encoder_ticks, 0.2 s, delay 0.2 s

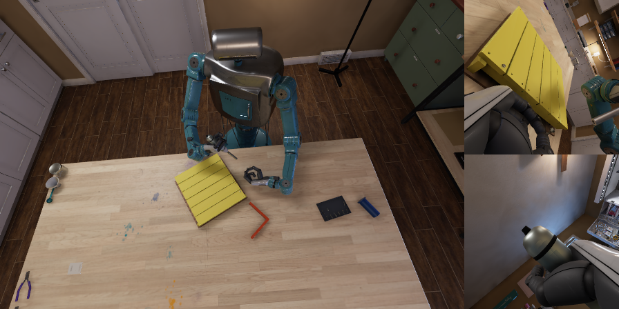R joints 47 5 -45 75 154 -72 -10, 393 68 296, -84 35 41, 52 73 45, 0, tips 35 63 103, 20 37 69, 6 36 68. L joints 24 23 7 80 100 -100 30, 429 204 91, -53 -84 9, -72 50 47, 0, tips 18 -41 106, 19 -53 107, 6 -45 63. Torso joints 234. Base. Camera 850 386 1157, -38 -25 -89, -44 90 -6
2586,2102,1534,2906,3796,1227,1936,0,35,63,103,20,37,69,6,36,68,2316,2314,2126,2958,3181,905,2388,0,18,-41,106,19,-53,107,6,-45,63,234,0,0,2048

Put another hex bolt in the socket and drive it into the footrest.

2588,2081,1525,2844,3793,1153,1902,0,35,65,102,21,45,57,6,46,57,2336,2273,2042,2921,3261,902,2305,0,19,-45,103,19,-50,105,6,-45,63,234,0,0,2048
